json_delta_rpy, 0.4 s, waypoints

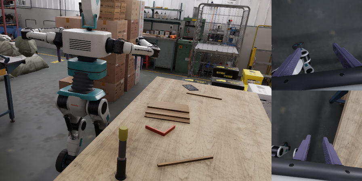R 502 -279 145, 0 0 -100, -1 -100 0, 38. L 321 396 177, 0 -1 -100, 100 -9 0, 100. Base. Camera -1474 -811 678, 91 25 -35, 29 -96 7

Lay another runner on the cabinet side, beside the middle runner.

{"right": {"position": {"x": -15.4, "y": -25.1, "z": 0.0}, "rotation": {"roll": -0.1, "pitch": -0.2, "yaw": -2.8}}, "left": {"position": {"x": 19.1, "y": -17.3, "z": 0.0}, "rotation": {"roll": 0.3, "pitch": 0.2, "yaw": -2.8}}, "base": {"forward": -10.9, "left": -0.2, "turn_left": 2.8}}
